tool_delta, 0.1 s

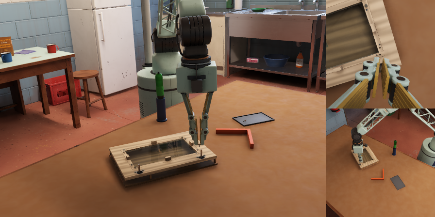R 92 476 998, 2 100 -2, 100 -2 -8, 5. Base. Camera 574, -2 35 94, 100 5 0

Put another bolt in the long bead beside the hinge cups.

R497497508502498499495
